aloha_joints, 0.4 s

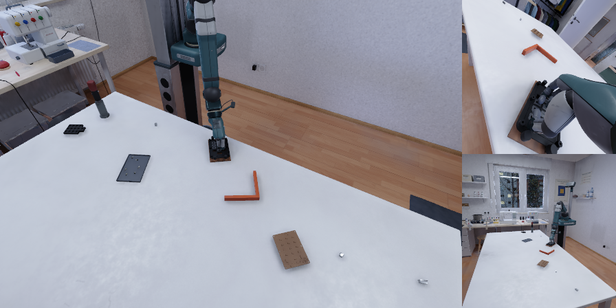R joints 48 53 108 -18 13, 454 -404 12, 11 7 -99, 53 -85 0, 7, tips 17 30 106, 18 61 108, 7 43 68. Torso joints 641. Base. Camera 864 -1101 780, -33 62 -71, 88 48 2
[0.838, 0.923, 1.883, -0.321, 0.224, 0.08, 0.017, 0.030, 0.106, 0.018, 0.061, 0.108, 0.007, 0.043, 0.068, 0.641, 0.000, 0.000, 0.000]

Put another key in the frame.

[0.839, 0.919, 1.890, -0.326, 0.224, 0.04, 0.017, 0.031, 0.106, 0.019, 0.057, 0.108, 0.006, 0.043, 0.074, 0.641, 0.000, 0.000, 0.000]
